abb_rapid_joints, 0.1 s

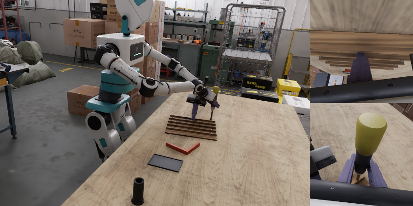R joints 63 9 -69 61 -106 39 -18, 651 114 125, 42 68 -60, 85 -52 0, 30. L joints 59 35 -80 71 116 -49 120, 532 53 27, 6 -74 -66, 96 23 -17, 0. Torso joints 356. Base. Camera 757 -1478 678, -29 89 -35, 94 33 7
T_ROB_R: MoveAbsJ [63.5,8.9,-69.5,61.1,-105.9,38.7,-18.1], vmax, fine, tool0;
T_ROB_R: g_MoveTo 30.4;
T_ROB_L: MoveAbsJ [58.8,35.0,-79.9,71.1,116.5,-49.1,120.3], vmax, fine, tool0;
T_ROB_L: g_MoveTo 0.0;
Set_torso [355.7];
Set_base [0.0,0.0,0.0];

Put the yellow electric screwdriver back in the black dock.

T_ROB_R: MoveAbsJ [63.8,9.1,-69.5,61.3,-105.9,39.2,-17.8], vmax, fine, tool0;
T_ROB_R: g_MoveTo 0.0;
T_ROB_L: MoveAbsJ [58.5,34.2,-80.8,69.8,115.7,-49.4,120.4], vmax, fine, tool0;
Set_torso [354.7];
Set_base [-0.1,0.0,0.0];
